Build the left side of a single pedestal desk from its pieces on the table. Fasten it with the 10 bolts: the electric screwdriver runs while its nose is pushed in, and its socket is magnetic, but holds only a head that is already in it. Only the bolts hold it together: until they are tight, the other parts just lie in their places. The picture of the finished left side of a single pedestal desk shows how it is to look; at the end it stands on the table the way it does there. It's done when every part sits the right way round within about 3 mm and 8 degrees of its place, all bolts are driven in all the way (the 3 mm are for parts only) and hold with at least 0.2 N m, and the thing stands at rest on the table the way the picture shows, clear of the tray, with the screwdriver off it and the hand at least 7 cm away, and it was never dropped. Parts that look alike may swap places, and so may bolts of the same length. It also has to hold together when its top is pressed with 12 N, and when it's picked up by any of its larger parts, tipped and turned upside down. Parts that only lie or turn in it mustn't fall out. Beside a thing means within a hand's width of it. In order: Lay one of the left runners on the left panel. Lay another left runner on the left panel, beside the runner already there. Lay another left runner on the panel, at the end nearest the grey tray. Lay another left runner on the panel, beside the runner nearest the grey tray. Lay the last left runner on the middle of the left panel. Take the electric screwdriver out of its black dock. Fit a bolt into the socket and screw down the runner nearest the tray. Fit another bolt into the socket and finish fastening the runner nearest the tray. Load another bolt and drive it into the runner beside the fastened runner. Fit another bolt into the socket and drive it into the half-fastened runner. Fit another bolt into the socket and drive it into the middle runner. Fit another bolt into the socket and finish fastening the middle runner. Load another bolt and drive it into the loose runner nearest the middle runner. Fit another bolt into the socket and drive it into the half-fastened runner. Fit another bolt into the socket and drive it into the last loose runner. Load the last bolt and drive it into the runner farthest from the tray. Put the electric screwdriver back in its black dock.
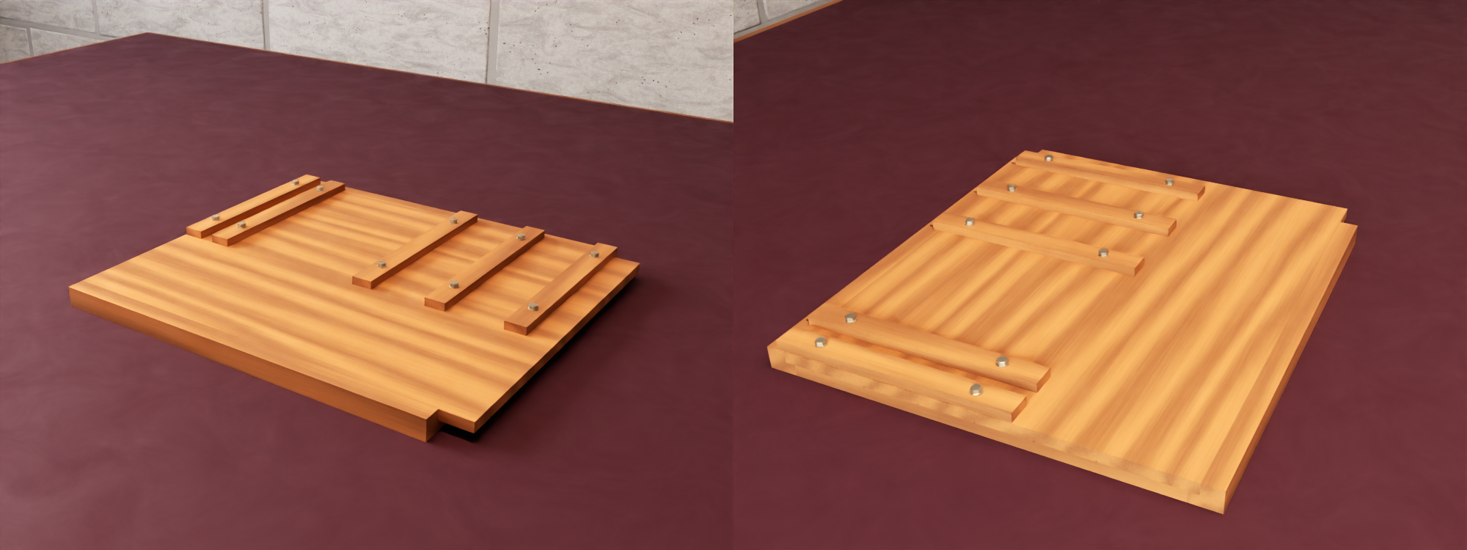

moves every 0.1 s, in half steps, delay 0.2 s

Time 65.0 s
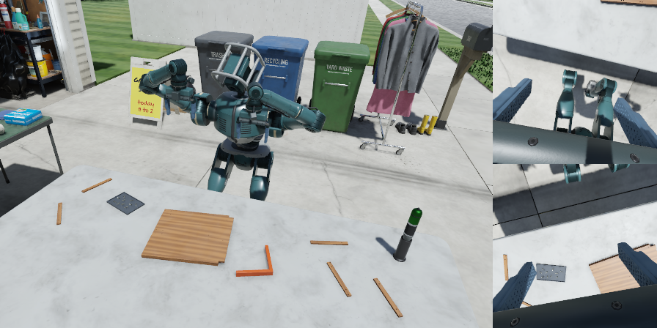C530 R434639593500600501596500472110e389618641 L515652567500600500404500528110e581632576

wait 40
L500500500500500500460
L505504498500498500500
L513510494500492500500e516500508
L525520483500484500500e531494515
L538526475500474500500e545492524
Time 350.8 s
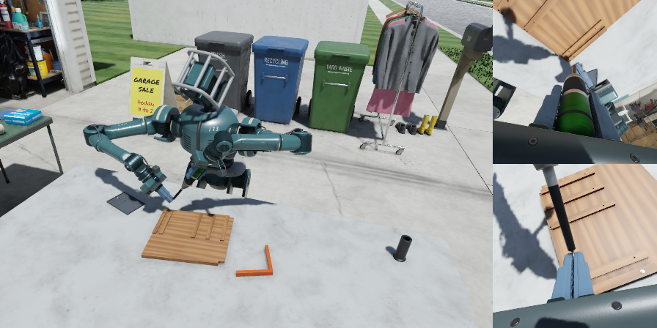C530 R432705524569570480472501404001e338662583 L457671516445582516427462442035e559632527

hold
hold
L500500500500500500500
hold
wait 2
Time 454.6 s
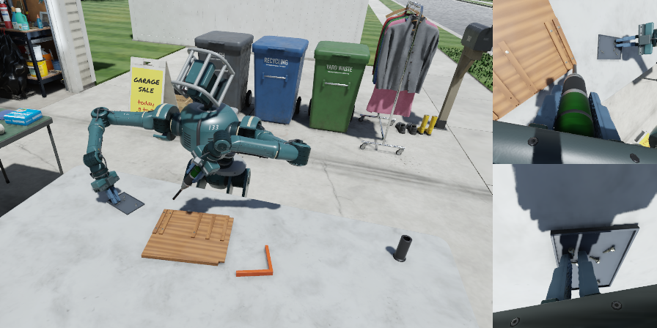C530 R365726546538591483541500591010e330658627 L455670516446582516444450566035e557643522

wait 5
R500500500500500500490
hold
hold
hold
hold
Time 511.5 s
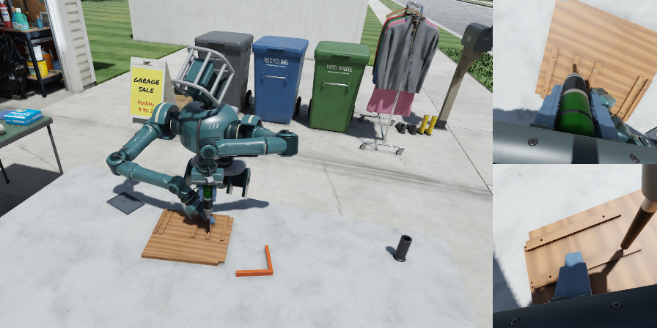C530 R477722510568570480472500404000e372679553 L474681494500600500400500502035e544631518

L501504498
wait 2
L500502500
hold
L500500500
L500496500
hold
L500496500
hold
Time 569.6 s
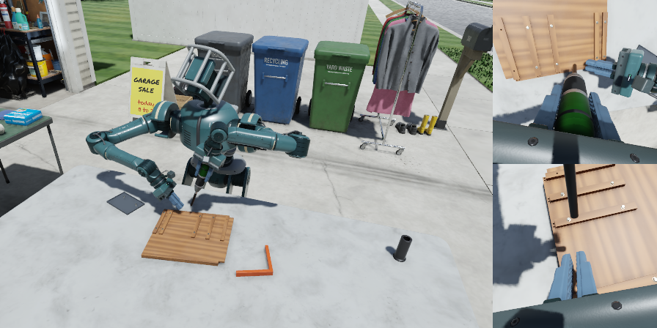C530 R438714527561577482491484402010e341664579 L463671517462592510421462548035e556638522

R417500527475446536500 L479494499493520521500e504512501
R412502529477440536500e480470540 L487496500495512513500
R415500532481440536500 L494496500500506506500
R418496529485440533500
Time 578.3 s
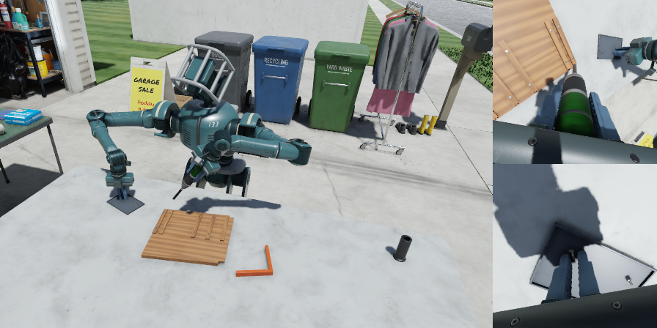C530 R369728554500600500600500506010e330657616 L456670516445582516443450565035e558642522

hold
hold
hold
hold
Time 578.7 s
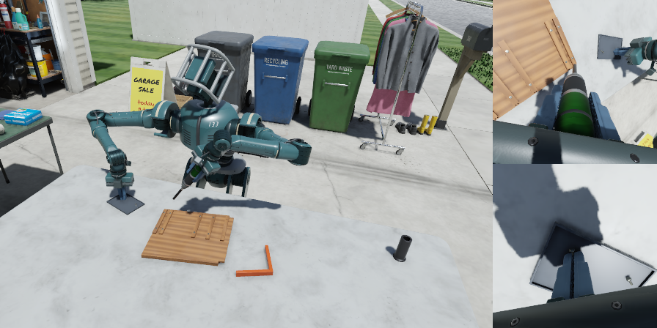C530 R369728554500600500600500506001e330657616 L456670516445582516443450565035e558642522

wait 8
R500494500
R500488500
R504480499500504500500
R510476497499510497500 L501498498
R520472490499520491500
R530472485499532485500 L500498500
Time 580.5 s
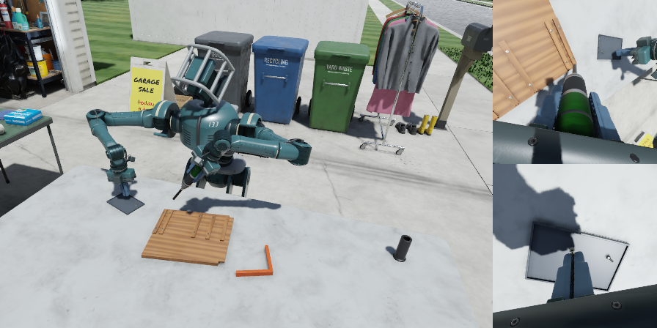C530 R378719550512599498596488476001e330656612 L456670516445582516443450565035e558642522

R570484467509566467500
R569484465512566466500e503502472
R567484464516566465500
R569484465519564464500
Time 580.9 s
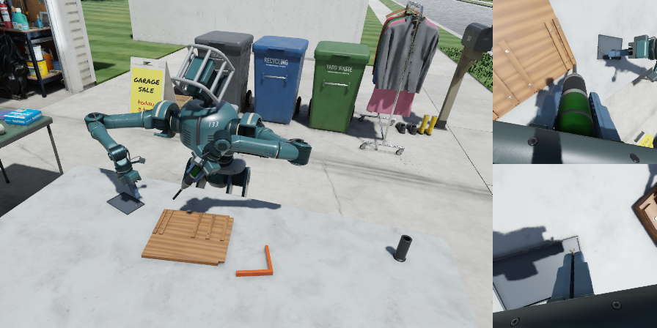C530 R393716543532595493569472434001e331658606 L456670516445582516443450565035e558642522

R571484465523562464500
R572484463525560464500
R570486463527558463500
R567486466529554464500
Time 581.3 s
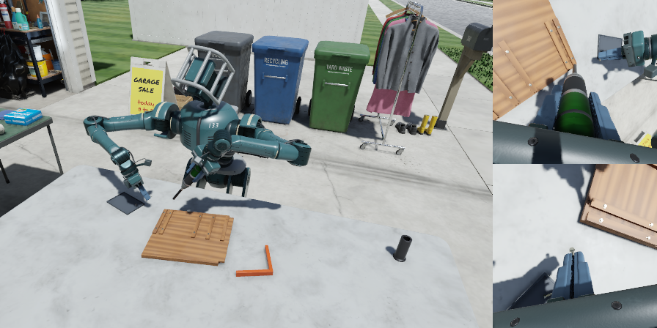C530 R408713535551585488524473407001e332660598 L456670516445582516443450565035e557642522

R564486469528546467500
R560486472524538472500
R552490478517526481500
R541494485511516487500
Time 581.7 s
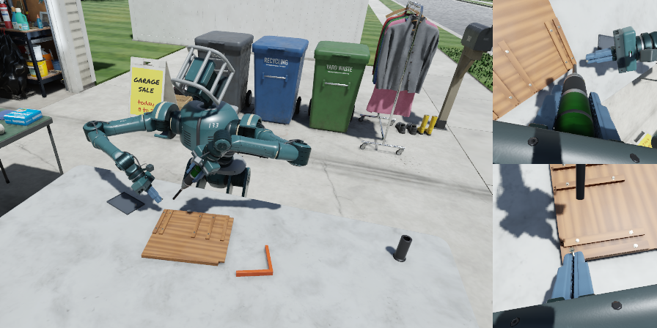C530 R422710528565574483483492402001e335663590 L456670516445582516443450565035e557643521

R529498491504508493500
R518500496
R509500499
hold
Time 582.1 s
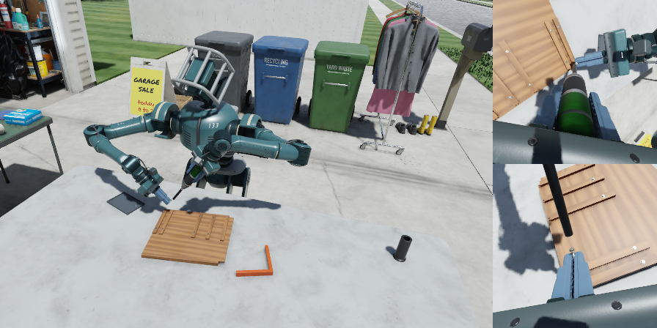C530 R430709525569570481472501404001e337664586 L456670516445582516443450565035e557643522

hold
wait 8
R502496501
R503494499
R505492498
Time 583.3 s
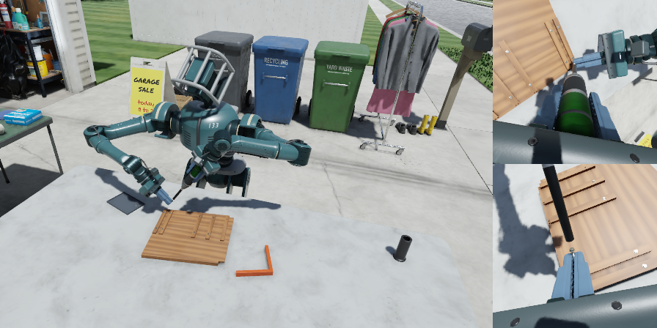C530 R431709525569570481472501404001e337664585 L456670516445582516443450565035e557643521

R505492498
R504490499
R504492499
R504494499
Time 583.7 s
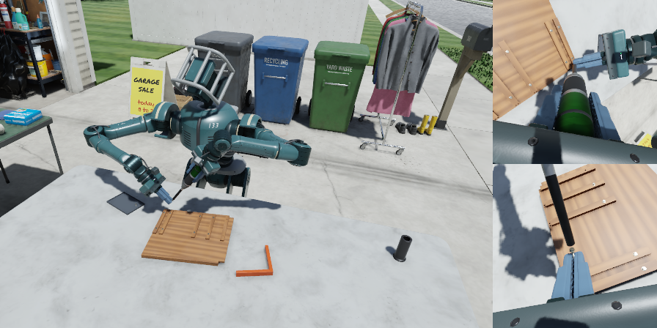C530 R432707525569570481472501404001e338663584 L456670516445582516443450565035e557643521

R503496499
R503496499 L502498501504494499500
R503496499 L502498501509486499500
R503496499 L500500500521468494500
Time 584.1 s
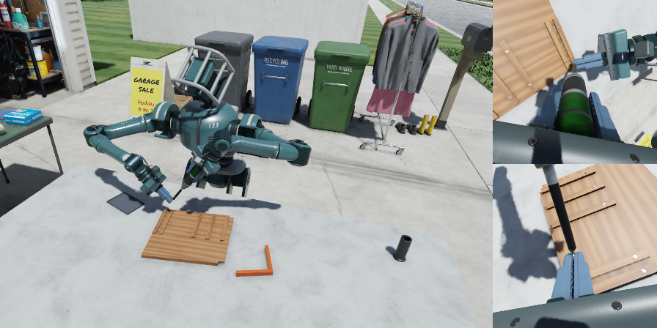C530 R432706524569570481472501404001e338663584 L456670516445582516443450565035e558642522

L500500500535450491500
L500500500542440489500
L500500500542438489500
L500498500540438488500e502482505
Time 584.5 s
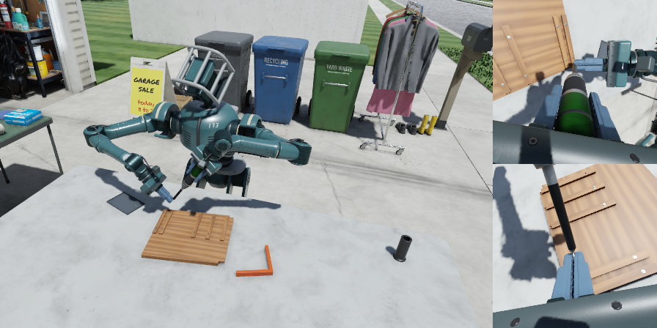C530 R433706524569570481472501404001e338663583 L456670516445582516426444536035e558641522

L500498500542438489500
L500498500542438489500
L500500500541438491500
L500500500537444491500e504484508
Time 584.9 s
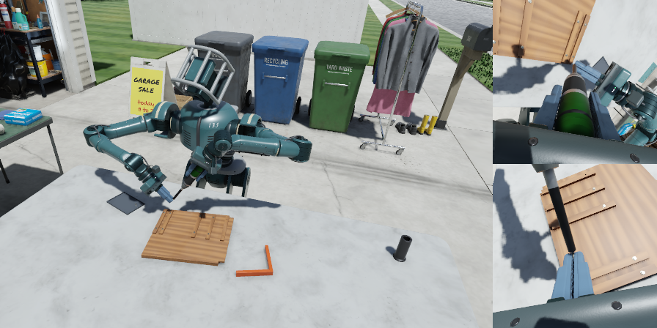C530 R433705524569570481472501404001e338662583 L456670516445582516416448482035e558638523

R502498501 L500498500530452491500
L500498500518470496500
L500498500507488498500
hold
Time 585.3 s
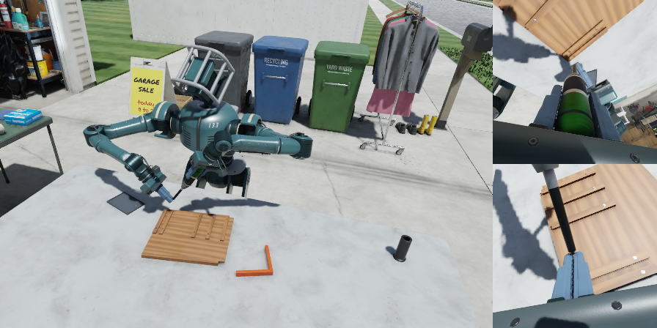C530 R433705524569570481472501404001e338662583 L457670517445582516428464441035e559636524

hold
L500500500499500502500
hold
hold
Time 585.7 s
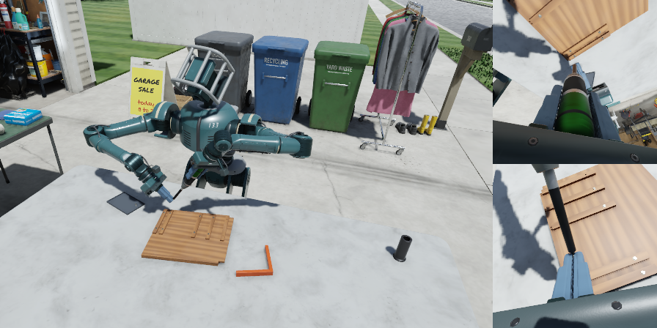C530 R433705524569570481472501404001e338662583 L457670517445582516429465439035e559636524

hold
hold
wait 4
R500500500500500500514
R500500500500500500511
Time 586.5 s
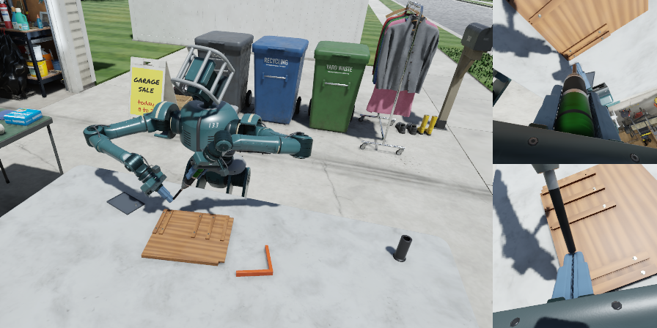C530 R433705524569570481472501404001e338662583 L457671517445582516429465439035e559636524

hold
hold
L500496500
L503492499
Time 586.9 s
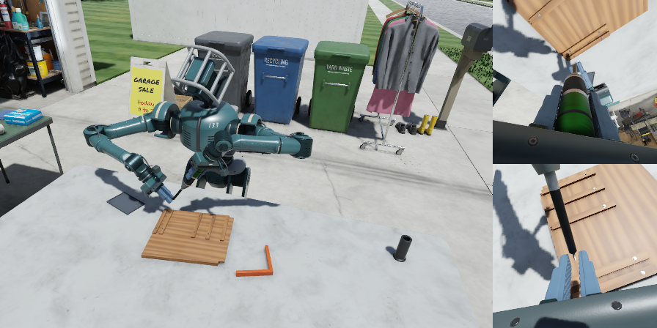C530 R433705524569570481472501404012e338662583 L457671517445582516429465439035e559636524

L508488496498500499500
R497498501 L518486491497504497500
R495494502 L527486484492510491500
R495490502 L539486473487518487500
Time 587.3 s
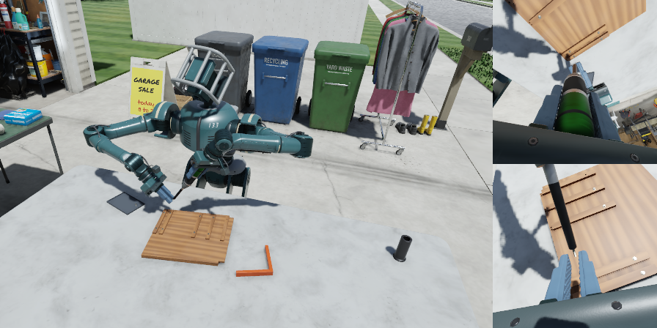C530 R433705524569570481472501404012e338662583 L458669516446583515428465440035e559635525

R499488502 L551488462482526479500
R512490496 L566494451474534470500
R530496491500500500488 L573498442472542465500e484478499
R553504487 L575504441474546464500
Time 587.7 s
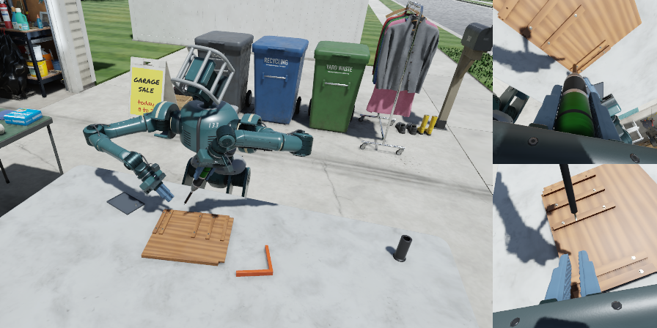C530 R433703524569570481472501404012e338662583 L469667508463592512414471459035e558633525

R572510482 L570506444476544464500
R589516475 L561510451481538468500
R596520474e565500421 L546512463488530473500
R594520477 L531514477492520480500
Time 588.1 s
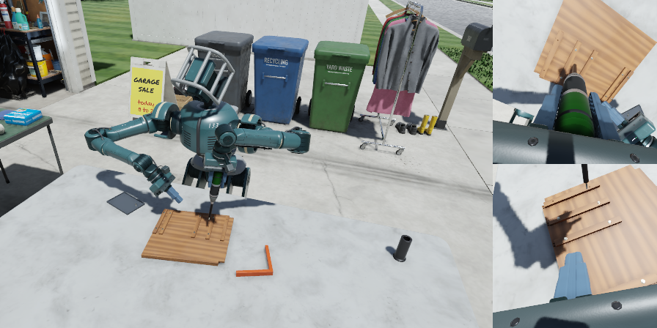C530 R448705520569570481472501404000e346663570 L484668496490599503401490492035e556631524

R590518478499502502500 L517512489495512490500
R590520478 L508508496
R591520474 L503504499
R589522474
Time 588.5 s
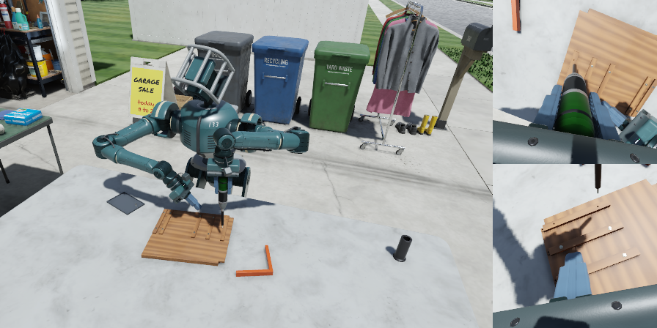C530 R468709515568571481472501404000e362663556 L488671493500600500400500502035e555630523

R584524476
R572526482
R555530487e554512478
R537530490
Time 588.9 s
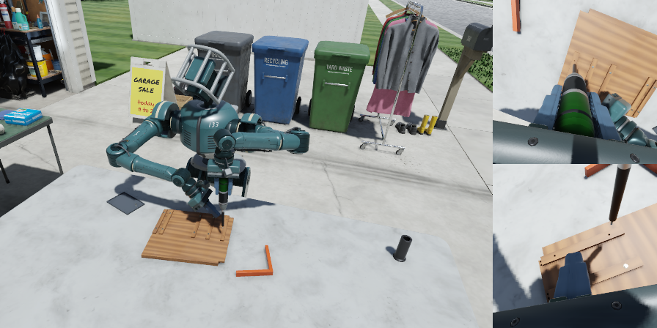C530 R486714510568571481472501404000e378667547 L488671493500600500400500502035e555631523

R524528491
R512524496
R503522499
R498516499
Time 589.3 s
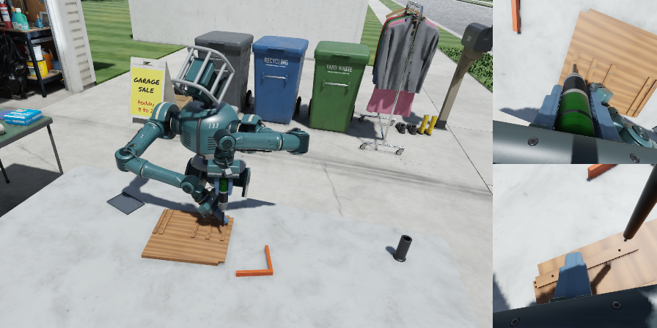C530 R491720509568571480472501404000e385670545 L488671493499600500400499502035e555631523

R500510500
hold
R498512499
hold
hold
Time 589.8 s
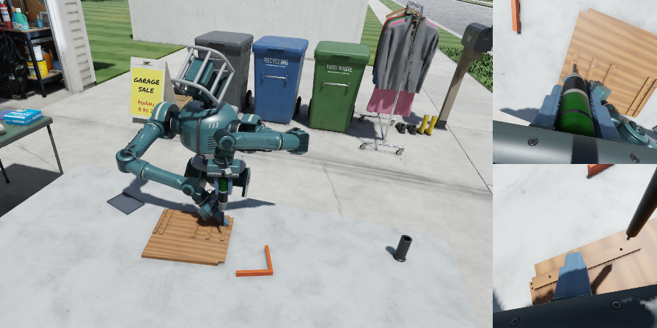C530 R492722509569570480472500404000e385671546 L488671493500600500400500502035e555631523

hold
hold
hold
hold
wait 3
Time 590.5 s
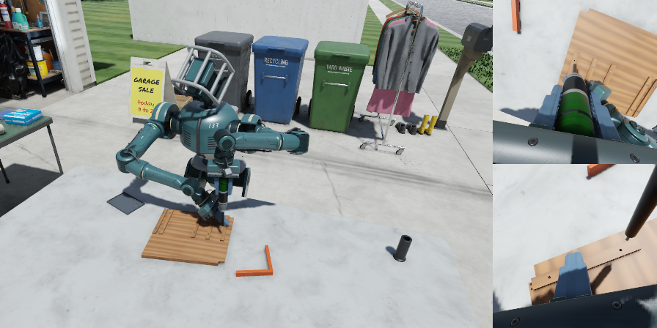C530 R492722508569569480472500404000e385671546 L488671493499600500400499502035e555631523

hold
hold
hold
hold
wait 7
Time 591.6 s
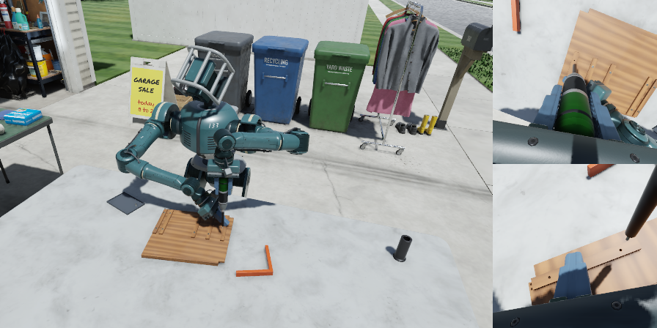C530 R492722508569569480472500404000e385671546 L488671493499600500400499502035e555631523

hold
hold
hold
hold
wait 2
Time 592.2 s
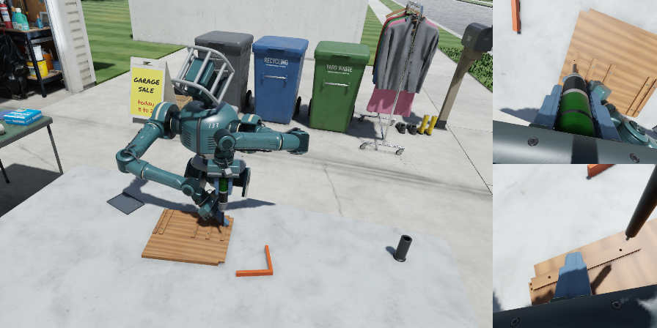C530 R492722508569569480472500404000e385671546 L488671493500600500400499502035e555631523

hold
hold
hold
hold
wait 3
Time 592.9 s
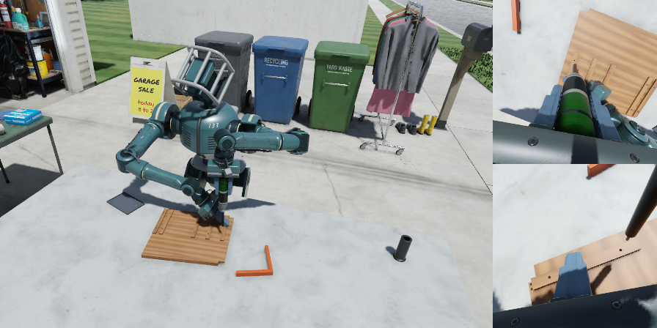C530 R492722508569569480472500404000e385671546 L488671493499600500400499502035e555631523

hold
hold
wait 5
L501506498
L501518498
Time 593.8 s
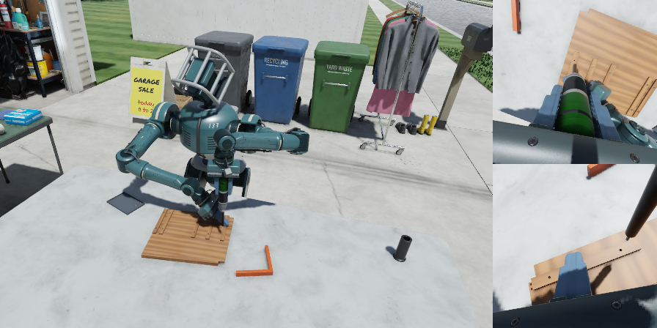C530 R492722508569569480472500404000e385671546 L488671493499600500400499502035e555631523

L501526498
L503528499e504504499
L503524499
L500520500
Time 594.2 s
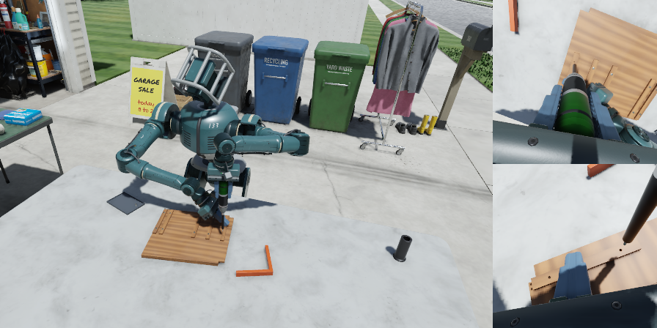C530 R492722508569569480472500404000e385671546 L488676492500600500400500502035e556633523

L500516500
L503510499
hold
L500500500
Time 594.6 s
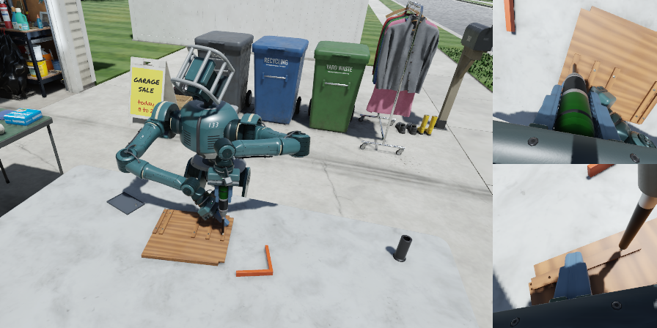C530 R492722508569569480472500404000e385671546 L489680492500600500400499502035e557634523

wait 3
L501498498
L501500498
L500500500
L500500500
L498500499
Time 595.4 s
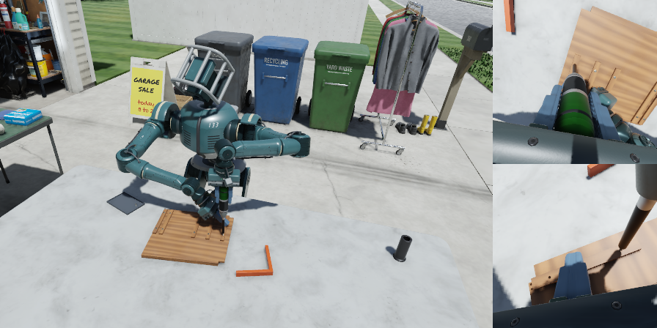C530 R492722508569569480472500404000e385671546 L489681492500600500400499502035e557635523

hold
L500500500
hold
hold
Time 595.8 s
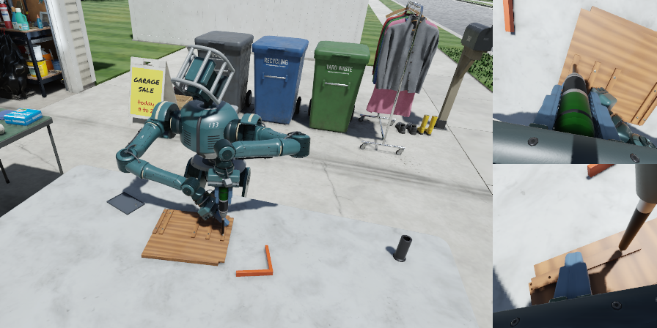C530 R492722508569569480472500404000e385671546 L488681492500600500400500502035e557635523

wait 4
L501500498
L501502498
L501504498
L500504500
L500504500
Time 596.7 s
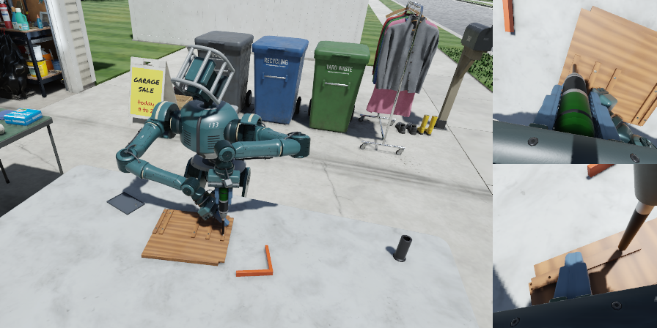C530 R492722508569569480472500404000e385671546 L489682492499600500400499502035e557635523

hold
L500500500
L500500500
L501502498
L501504498
L500506500
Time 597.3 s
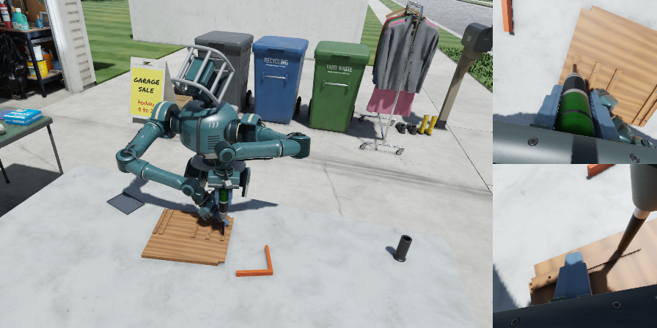C530 R492722508569569480472500404000e385671546 L488683492499600500400499502035e557635523

L500508500
L500510500
hold
hold
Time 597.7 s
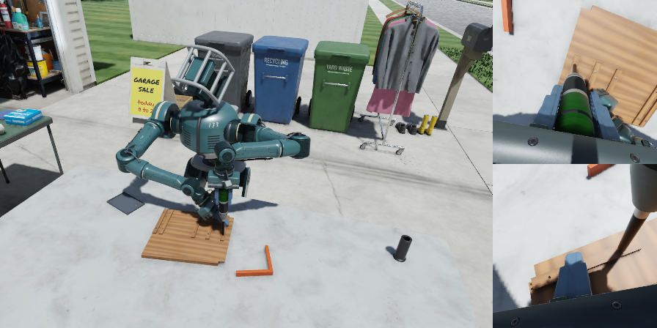C530 R492722509569569480472500404000e385671546 L488683492500600500400500502035e557636523

hold
hold
hold
L501508498
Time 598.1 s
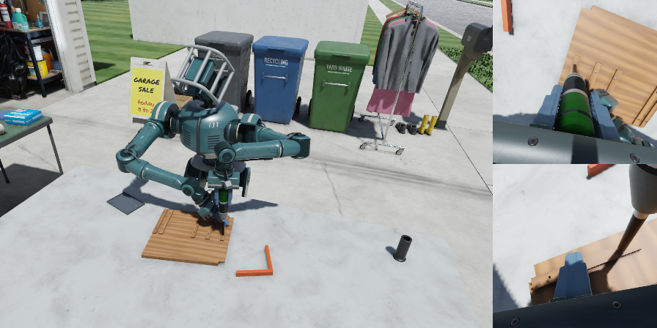C530 R492722509569569480472500404000e385671546 L488683493500600500400500502035e557636523

hold
hold
hold
L500508500
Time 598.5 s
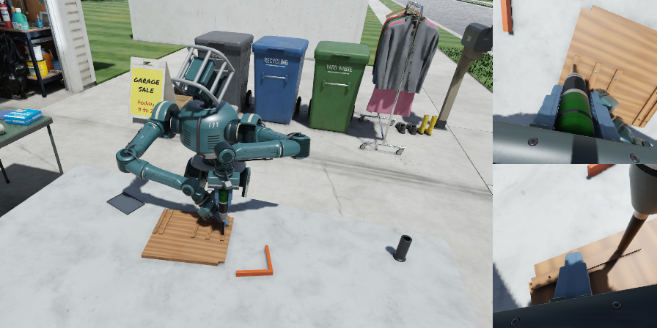C530 R492722509569569480472500404000e385671546 L488683492500600500400500502035e557636523

hold
L501508498
L501508498
hold
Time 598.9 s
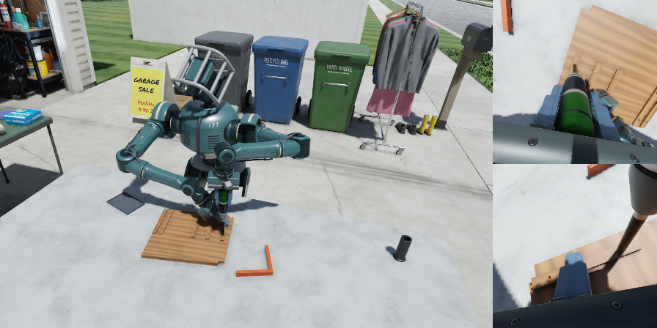C530 R492722509569569480472500404000e385671546 L488684493500600500400500502035e557636523

L500510500
hold
hold
L503508499
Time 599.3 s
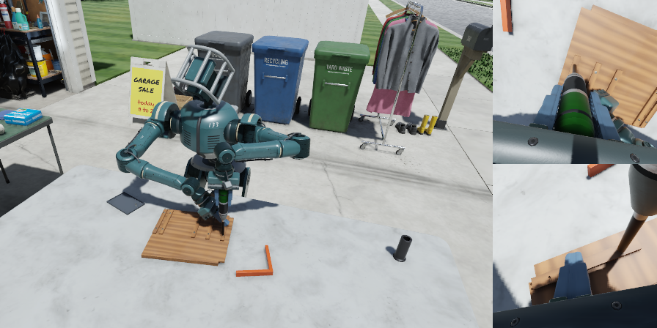C530 R492722509569569480472500404000e385671546 L488684492500600500400500502035e557636523

hold
hold
L500508500
hold
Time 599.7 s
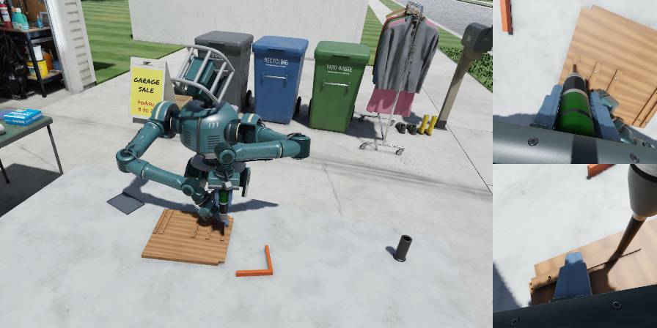C530 R492722509569569480472500404000e385671546 L489684492499600500400499502035e557636523

hold
hold
hold
hold
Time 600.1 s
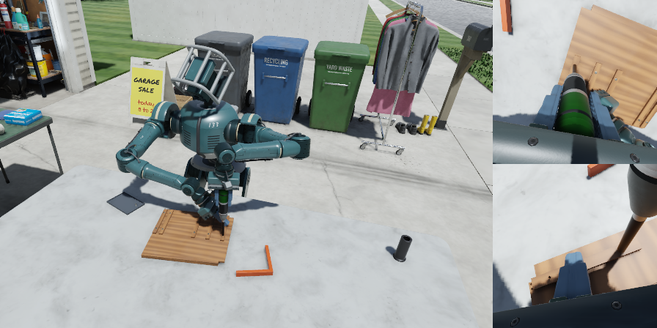C530 R492722509569569480472500404000e385671546 L488684493499600500400499502035e557636523

L501508498
hold
hold
hold
